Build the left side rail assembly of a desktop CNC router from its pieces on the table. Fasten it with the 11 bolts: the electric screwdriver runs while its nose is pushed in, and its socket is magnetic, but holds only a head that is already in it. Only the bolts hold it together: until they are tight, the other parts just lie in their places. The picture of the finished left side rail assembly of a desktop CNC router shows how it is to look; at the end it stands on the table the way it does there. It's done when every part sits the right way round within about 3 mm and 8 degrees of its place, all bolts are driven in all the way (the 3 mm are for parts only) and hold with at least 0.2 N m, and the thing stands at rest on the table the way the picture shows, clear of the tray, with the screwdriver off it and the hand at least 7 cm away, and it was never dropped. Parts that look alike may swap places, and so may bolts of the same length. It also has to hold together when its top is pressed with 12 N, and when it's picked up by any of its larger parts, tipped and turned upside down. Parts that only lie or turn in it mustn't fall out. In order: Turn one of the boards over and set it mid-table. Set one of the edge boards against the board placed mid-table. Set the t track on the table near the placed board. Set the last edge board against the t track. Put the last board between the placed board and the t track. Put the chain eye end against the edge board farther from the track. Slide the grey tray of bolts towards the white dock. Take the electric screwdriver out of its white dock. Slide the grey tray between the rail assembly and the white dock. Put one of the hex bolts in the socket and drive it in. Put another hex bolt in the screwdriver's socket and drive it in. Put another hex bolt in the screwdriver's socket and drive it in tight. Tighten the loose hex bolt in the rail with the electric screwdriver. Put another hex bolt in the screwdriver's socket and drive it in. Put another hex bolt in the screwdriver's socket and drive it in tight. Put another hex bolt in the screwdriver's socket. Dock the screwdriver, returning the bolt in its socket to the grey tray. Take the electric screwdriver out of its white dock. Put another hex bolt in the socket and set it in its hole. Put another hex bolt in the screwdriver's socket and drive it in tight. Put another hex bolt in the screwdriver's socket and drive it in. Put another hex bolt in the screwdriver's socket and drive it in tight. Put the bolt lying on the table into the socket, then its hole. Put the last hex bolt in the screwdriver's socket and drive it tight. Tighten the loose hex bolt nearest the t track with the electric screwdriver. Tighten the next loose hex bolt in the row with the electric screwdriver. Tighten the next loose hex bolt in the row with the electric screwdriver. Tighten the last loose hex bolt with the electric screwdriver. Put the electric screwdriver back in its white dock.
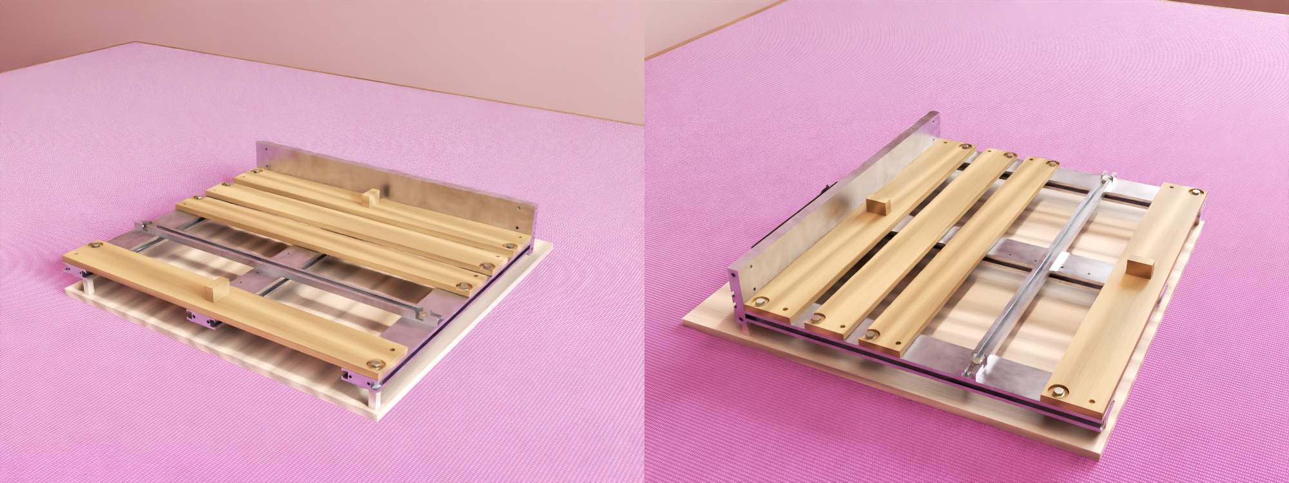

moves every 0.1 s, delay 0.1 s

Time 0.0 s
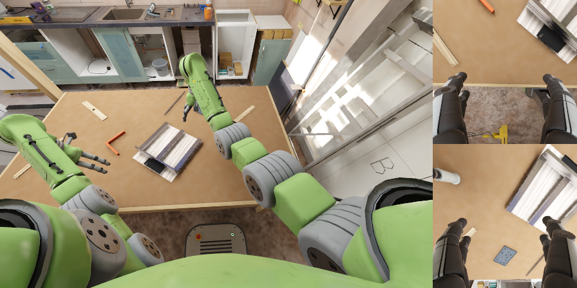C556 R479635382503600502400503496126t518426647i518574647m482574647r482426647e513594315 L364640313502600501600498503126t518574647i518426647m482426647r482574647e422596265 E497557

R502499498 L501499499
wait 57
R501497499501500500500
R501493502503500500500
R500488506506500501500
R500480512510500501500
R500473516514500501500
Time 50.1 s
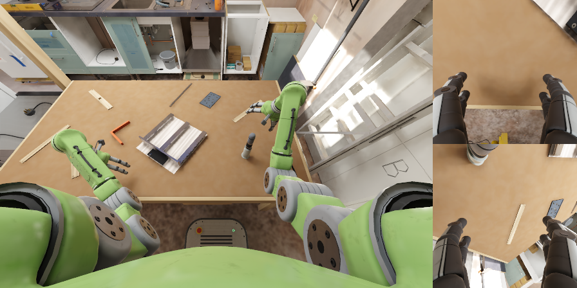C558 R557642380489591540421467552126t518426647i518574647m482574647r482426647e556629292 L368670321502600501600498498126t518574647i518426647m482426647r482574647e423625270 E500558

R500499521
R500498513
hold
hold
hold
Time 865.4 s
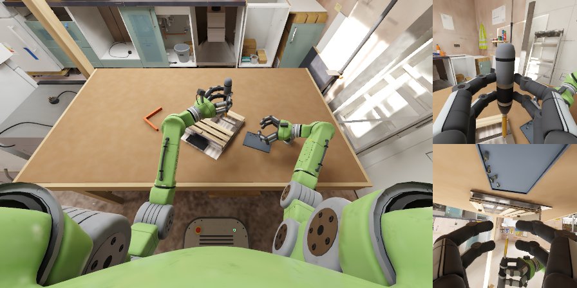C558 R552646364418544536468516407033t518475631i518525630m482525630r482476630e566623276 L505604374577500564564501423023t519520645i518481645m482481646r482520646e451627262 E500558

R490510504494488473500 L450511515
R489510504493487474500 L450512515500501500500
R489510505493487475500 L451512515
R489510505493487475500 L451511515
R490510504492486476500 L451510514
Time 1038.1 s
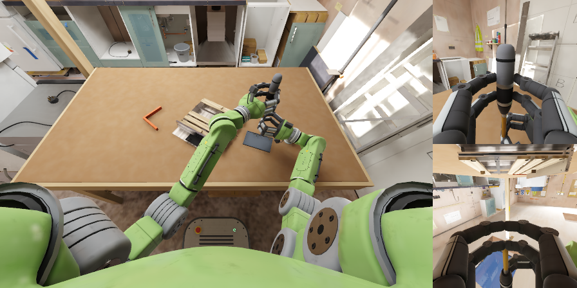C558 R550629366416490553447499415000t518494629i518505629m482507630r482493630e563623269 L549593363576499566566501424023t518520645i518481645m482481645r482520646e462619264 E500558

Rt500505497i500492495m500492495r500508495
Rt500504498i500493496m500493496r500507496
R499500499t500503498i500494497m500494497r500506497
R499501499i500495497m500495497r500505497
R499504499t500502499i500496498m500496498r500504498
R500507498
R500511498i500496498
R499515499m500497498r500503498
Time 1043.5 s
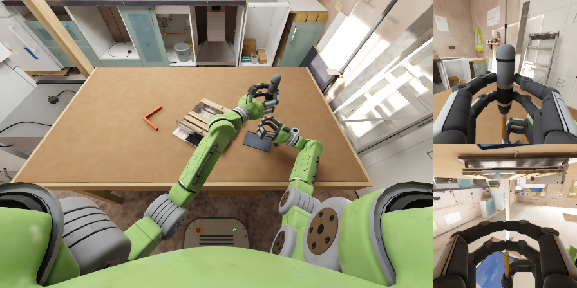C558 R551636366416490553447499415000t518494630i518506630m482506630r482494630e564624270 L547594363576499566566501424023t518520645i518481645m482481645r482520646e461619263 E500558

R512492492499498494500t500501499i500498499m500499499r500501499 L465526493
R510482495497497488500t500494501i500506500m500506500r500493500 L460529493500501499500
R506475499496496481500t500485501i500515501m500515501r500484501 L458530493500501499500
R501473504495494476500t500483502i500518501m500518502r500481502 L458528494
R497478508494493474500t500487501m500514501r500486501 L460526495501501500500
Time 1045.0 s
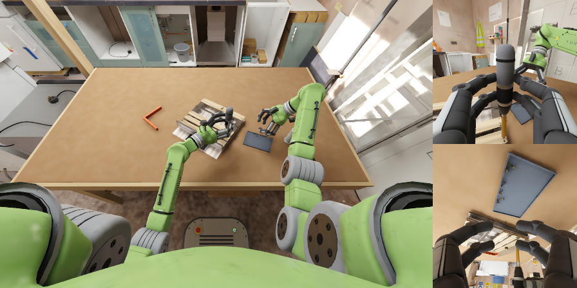C558 R554648369450586508497507400034t518475631i518525631m482525631r482475631e563607292 L510625358578499563563501422022t518520645i518481645m482481645r482520646e449633243 E500558

R497527500493490482500
R498522500495493487500
R498514499498496493500
R499507499500499497500
hold
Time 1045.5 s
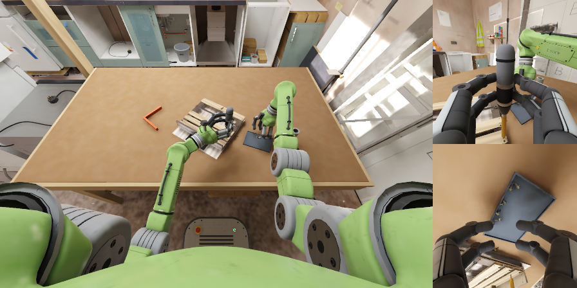C558 R554661368476597491513494401034t518475631i518525631m482525631r482475631e557608299 L510625358578499563563501422022t518520645i518481645m482481645r482520646e449633243 E500558

R499500498
hold
hold
R500499499
hold
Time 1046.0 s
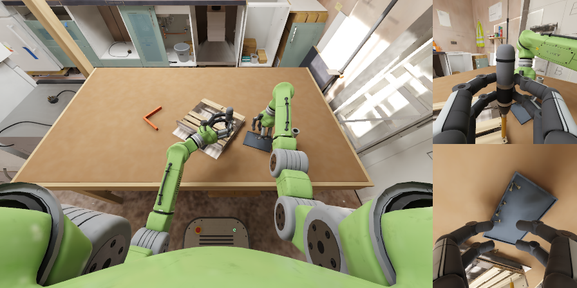C558 R554662368477597491513494401034t518475631i518525631m482525631r482475631e556609299 L510625358578499563563501422022t518520645i518481645m482481645r482520646e449633243 E500558

hold
hold
hold
hold
hold
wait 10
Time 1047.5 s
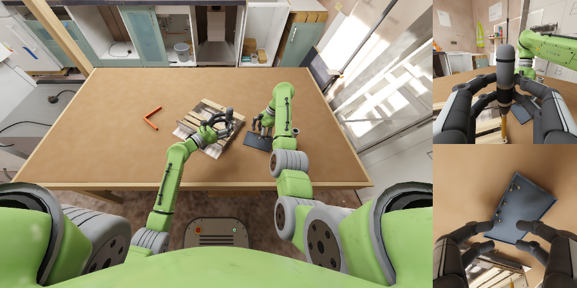C558 R554662368477597491513494401034t518475631i518525631m482525631r482475631e556609299 L510625358578499563563501422022t518520645i518481645m482481645r482520646e449633243 E500558

hold
hold
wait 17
Lt500470485
Lm499542474
hold
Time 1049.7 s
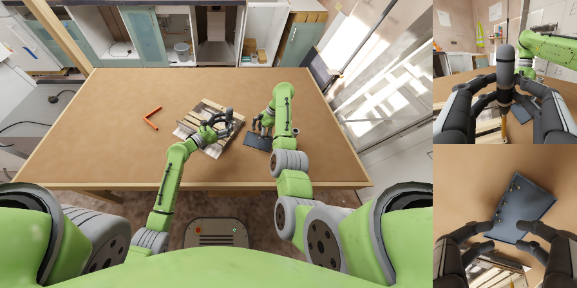C558 R554662368477597491513494401034t518475631i518525631m482525631r482475631e556609299 L510625358578499563563501422022t518520645i518481645m482481645r482520646e449633243 E500558

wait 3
Lr499457474
Lr499457474
Lr499457474
Lr499457474
Li499543473r499457474
Li499543473r499457474
Li499543473r499457474
Li499543473r499457474
Li499543473r499457474
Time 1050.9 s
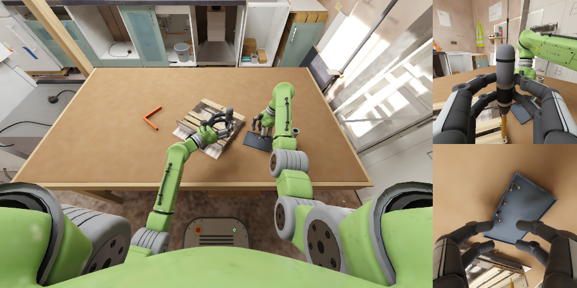C558 R554662368477597491513494401034t518475631i518525631m482525631r482475631e556609299 L510625358578499563563501422022t518520645i518481645m482481645r482520646e449633243 E500558

Li499543473r499457474
Li499543473r499457474
Li499543473r499457474
Li499543473r499457474
Li499543473r499457474
Li499543473r499457474
Li499543473r499457474
Li499543473r499457474
Li499543473r499457474
Li499543473r499457474
Li499543473r499457474
Li499543473r499457474
Li499543473r499457474
Li499543473r499457474
Li499543473m499543474r499457474
Li499543473m499542474r499457474
R500500499 Li499543473m499542474r499457474
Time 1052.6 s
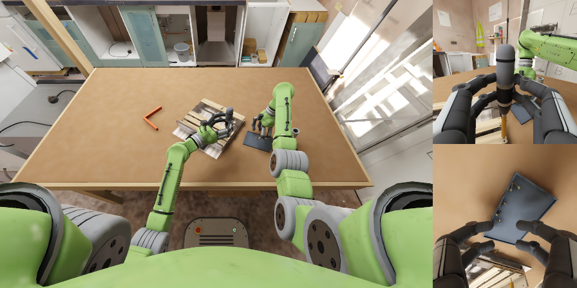C558 R554662368477597491513494401034t518475631i518525631m482525631r482475631e556609299 L510625358578499563563501422022t518520645i518481645m482481645r482520646e449633243 E500558

R500503499500499500500 L500500499i499543473m499542474r499457474
R499507500 L500502499i499543473m499542474r499457474
R499510500500499500500 L500504498i499543473m499542474r499457474
R500512499500498500500 L499504498i499543473m499542474r499457474
R501509499 L499503498i499543473m499542474r499457474
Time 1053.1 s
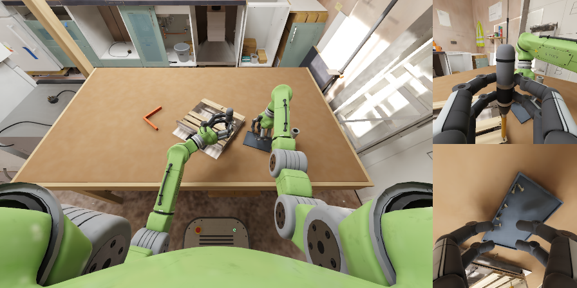C558 R554666369477597490515493401034t518475631i518525631m482525631r482475631e556610300 L510627357578499563563501422022t518520645i518481645m482481645r482520646e449633243 E500558

R500506499 L500502499i499543473m499542474r499457474
L500502499i499543473m499542474r499457474
L499502498i499543473m499542474r499457474
L499502499i499543473m499542474r499457474
Li499543473m499542474r499457474
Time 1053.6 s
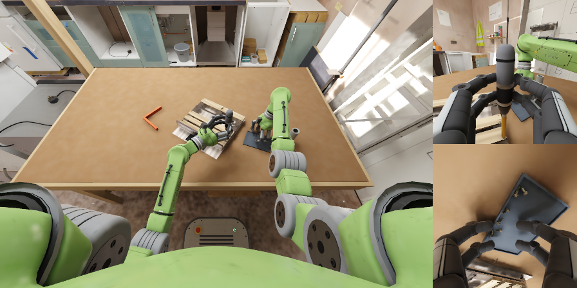C558 R554669369477597490515494401034t518475631i518525631m482525631r482475631e556612300 L510629357578499563563501422022t518520645i518481645m482481645r482520646e449634242 E500558

L500500499i499543473m499542474r499457474
Li499543473m499542474r499457474
Li499543473m499542474r499457474
Li499543473m499542474r499457474
Li499543473m499542474r499457474
Li499543473m499542474r499457474
Li499543473m499542474r499457474
Li499543473m499542474r499457474
Li499543473m499542474r499457474
Li499543473m499542474r499457474
Li499543473m499542474r499457474
Li499543473m499542474r499457474
Li499543473m499542474r499457474
Li499543473m499542474r499457474
Li499543473m499542474r499457474
Li499543473m499542474r499457474
Li499543473m499542474r499457474
Li499543473m499542474r499457474
Li499543473m499542474r499457474
Li499543473m499542474r499457474
Li499543473m499542474r499457474
Li499543473m499542474r499457474
Li499543473m499542474r499457474
Li499543473m499542474r499457474
Li499543473m499542474r499457474
Li499543473m499542474r499457474
Li499543473m499542474r499457474
Li499543473m499542474r499457474
Li499543473m499542474r499457474
Li499543473m499542474r499457474
Li499543473m499542474r499457474
Li499543473m499542474r499457474
Li499543473m499542474r499457474
Li499543473m499542474r499457474
Li499543473m499542474r499457474
Li499543473m499542474r499457474
Li499543473m499542474r499457474
Li499543473m499542474r499457474
Li499543473m499542474r499457474
Li499543473m499542474r499457474
L500497499i499543473m499542474r499457474
L500496499i499543473m499542474r499457474
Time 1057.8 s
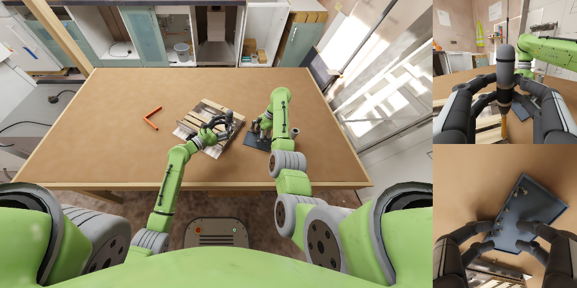C558 R554668369477597490515494401034t518475631i518525631m482525631r482475631e557612300 L510629357578499563563501422022t518520645i518481645m482481645r482520646e449634242 E500558

Li499543473m499542474r499457474
L501497499i499543473m499542474r499457474
Li499543473m499542474r499457474
L500499499i499543473m499542474r499457474
L500500499i499543473m499542474r499457474
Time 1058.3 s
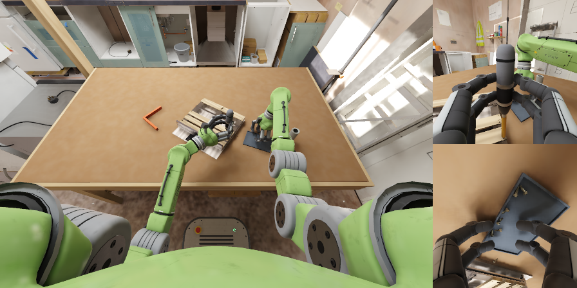C558 R554668369477597490515494401034t518475631i518525631m482525631r482475631e556612300 L510628357578499563563501422022t518520645i518481645m482481645r482520646e449634242 E500558

Li499543473m499542474r499457474
L499500499i499543473m499542474r499457474
L499500499i499543473m499542474r499457474
Li499543473m499542474r499457474
Li499543473m499542474r499457474
Li499543473m499542474r499457474
Li499543473m499542474r499457474
Li499543473m499542474r499457474
Li499543473m499542474r499457474
Li499543473m499542474r499457474
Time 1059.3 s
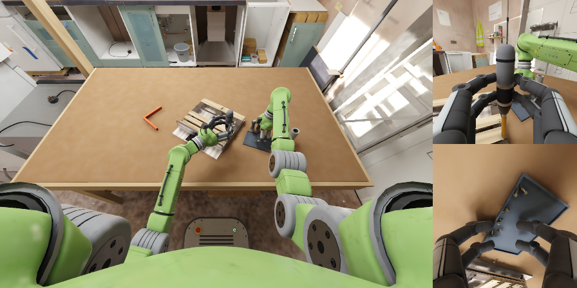C558 R554668369477597490515494401034t518475631i518525631m482525631r482475631e556612300 L510629357578499563563501422022t518520645i518481645m482481645r482520646e449634242 E500558

Li499543473m499542474r499457474
Li499543473m499542474r499457474
Li499543473m499542474r499457474
Li499543473m499542474r499457474
Li499543473m499542474r499457474
Li499543473m499542474r499457474
Li499543473m499542474r499457474
Li499543473m499542474r499457474
Li499543473m499542474r499457474
Lt501470484i499543473m499542474r499457474
Li499543473m499542474r499457474
Li499543473m499542474r499457474
Li499543473m499542474r499457474
Li499543473m499542474r499457474
Li499543473m499542474r499457474
Li499543473m499542474r499457474
Li499543473m499542474r499457474
Li499543473m499542474r499457474
Li499543473m499542474r499457474
Li499543473m499542474r499457474
Li499543473m499542474r499457474
Li499543473m499542474r499457474
Li499543473m499542474r499457474
Li499543473m499542474r499457474
Lt499470485i499543473m499542474r499457474
Li499543473m499542474r499457474
Li499543473m499542474r499457474
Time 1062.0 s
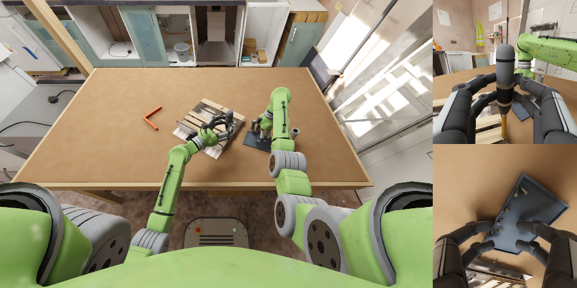C558 R554668369477597490515494401034t518475631i518525631m482525631r482475631e556612300 L510629357578499563563501422022t519520645i518481645m482481645r482520646e449634242 E500558

Li499543473m499542474r499457474
Li499543473m499542474r499457474
Li499543473m499542474r499457474
Li499543473m499542474r499457474
Li499543473m499542474r499457474
Li499543473m499542474r499457474
Li499543473m499542474r499457474
L499501499i499543473m499542474r499457474
L499504499i499543473m499542474r499457474
L499506499i499543473m499542474r499457474
L499506498i499543473m499542474r499457474
L499506498i499543473r499457474
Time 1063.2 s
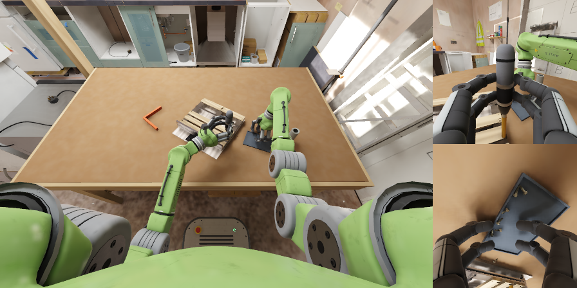C558 R554668369477597490515494401034t518475631i518525631m482525631r482475631e556612300 L510630357578498563563501422022t518520645i518481645m482481645r482520646e449634242 E500558

Li499543473m499542474r499457474
Li499543473r499457474
Li499543473r499457474
Li499543473r499457474
Li499543473r499457474
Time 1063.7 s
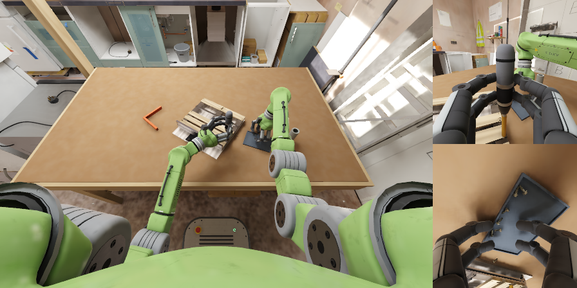C558 R554669369477597490515494401034t518475631i518525631m482525631r482475631e556612300 L510631358578498563563501422022t518520645i518481645m482481645r482520646e449635242 E500558

Li499543473m499542475r499457474
Li499543473m499542475r499457474
Li499543473r499457474
Li499543473r499457474
Li499543473r499457474
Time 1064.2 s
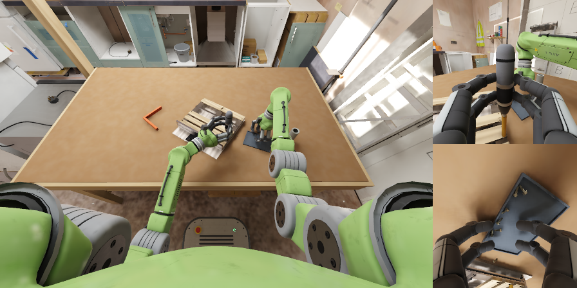C558 R554668369477597490515494401034t518475631i518525631m482525631r482475631e556612300 L510631358578498563563501422022t518520645i518481645m482481645r482520646e449635242 E500558

R500499498 Li499543473r499457474
R500499496 Li499543473r499457474
R501499495 Li499543473r499457474
R501500494 Li499543473r499457474
R501500493 Li499543473r499457474
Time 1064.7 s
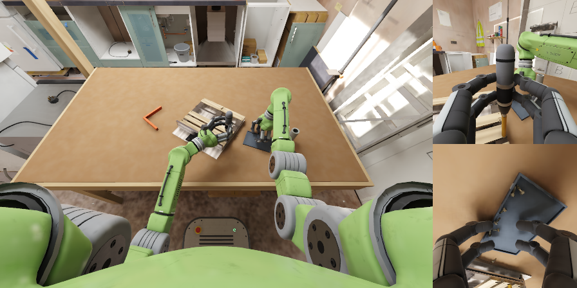C558 R555668368477597490515494401034t518475631i518525631m482525631r482475631e557612299 L510631358578498563563501422022t518519645i518481645m482481645r482520646e449635242 E500558

R500500492 Li499543473r499457474
R500500492 Li499543473r499457474
R501500493 Li499543473m499542475r499457474
R501500494 Li499543473m499542475r499457474
R501499495 Li499543473m499542475r499457474
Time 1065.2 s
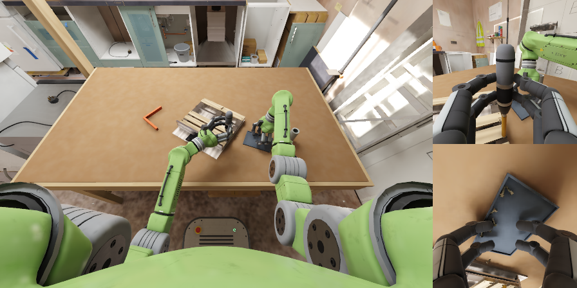C557 R555668364477597490515494401034t518475631i518525631m482525631r482475631e556614296 L510631358578498563563501422022t518520645i518481645m482481646r482520646e449635242 E500558

R500498496 Li499543473m499542475r499457474
R500498496 Li499543473m499542475r499457474
R500494498 Li499543473m499542475r499457474
R500488501 Li499543473m499542475r499457474
R499486502 Lt501470485i499543473m499542475r499457474
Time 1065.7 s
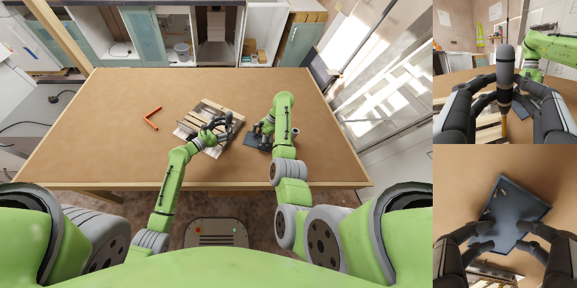C557 R555667362477597490515494401034t518475631i518525631m482525631r482475631e556614294 L510631358578498563563501422022t518520645i518481645m482481645r482520646e449635242 E500558

R498487501 Li499543473m499542475r499457474
R499491500 Li499543473m499542475r499457474
R499495500 Li499543473m499542475r499457474
Li499543473m499542475r499457474
Li499543473m499542475r499457474
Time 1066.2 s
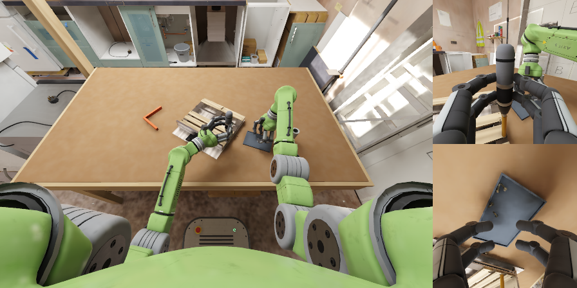C557 R555662363477597490515494401034t518475631i518525631m482525631r482475631e556611295 L510631358578498563563501422022t519519645i518481645m482481645r482520646e449635242 E500558

Li499543473r499457474
Li499543473r499457474
Li499543473r499457474
Li499543473r499457474
Li499543473r499457474
Lt499470485i499543473r499457474
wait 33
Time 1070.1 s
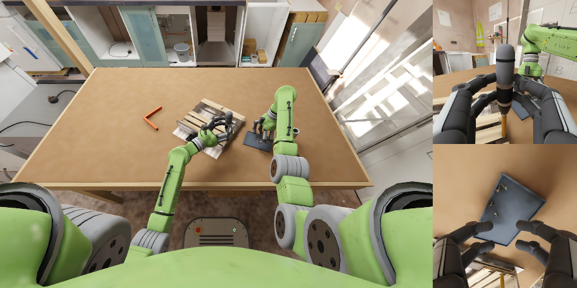C557 R555662363477597490515494401034t518475631i518525631m482525631r482475631e556611295 L510631358578498563563501422022t518519645i518481645m482481645r482520646e449635242 E500558

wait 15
Lr499457474
Lr499457474
Lr499457474
Lr499457474
Lr499457474
Lr499457474
Lr499457474
Lr499457474
Lr499457474
Lr499457474
Lr499457474
Lr499457474
Li499543473r499457474
Li499543473r499457474
Li499543473r499457474
Li499543473r499457474
Li499543473r499457474
Li499543473r499457474
Li499543473r499457474
Li499543473r499457474
Li499543473r499457474
Li499543473r499457474
Li499543473r499457474
Li499543473r499457474
Li499543473r499457474
Li499543473r499457474
Li499543473r499457474
Li499543473r499457474
Li499543473r499457474
Li499543473r499457474
Li499543473r499457474
Li499543473m499542475r499457474
Li499543473m499542475r499457474
Li499543473m499542475r499457474
Li499543473m499542475r499457474
Li499543473m499542475r499457474
Li499543473m499542475r499457474
Li499543473m499542475r499457474
Li499543473m499542475r499457474
Li499543473m499542475r499457474
Li499543473m499542475r499457474
Li499543473m499542475r499457474
Li499543473m499542475r499457474
Li499543473m499542475r499457474
Li499543473m499542475r499457474
Li499543473m499542475r499457474
Li499543473m499542475r499457474
Li499543473m499542475r499457474
Li499543473m499542475r499457474
Li499543473m499542475r499457474
Li499543473m499542475r499457474
Li499543473m499542475r499457474
Li499543473m499542475r499457474
Li499543473m499542475r499457474
Li499543473m499542475r499457474
Li499543473m499542475r499457474
Li499543473m499542475r499457474
Li499543473m499542475r499457474
Li499543473m499542475r499457474
Li499543473m499542475r499457474
Li499543473m499542475r499457474
Li499543473m499542475r499457474
Li499543473m499542475r499457474
Li499543473m499542475r499457474
Li499543473m499542475r499457474
Li499543473m499542475r499457474
Li499543473m499542475r499457474
Li499543473m499542475r499457474
Li499543473m499542475r499457474
Li499543473m499542475r499457474
Li499543473m499542475r499457474
Li499543473m499542475r499457474
Li499543473m499542475r499457474
Li499543473m499542475r499457474
Li499543473m499542475r499457474
Li499543473m499542475r499457474
Li499543473m499542475r499457474
Li499543473m499542475r499457474
Li499543473m499542475r499457474
Li499543473m499542475r499457474
Li499543473m499542475r499457474
Li499543473m499542475r499457474
Li499543473m499542475r499457474
Li499543473m499542475r499457474
Li499543473m499542475r499457474
Li499543473m499542475r499457474
Li499543473m499542475r499457474
Li499543473m499542475r499457474
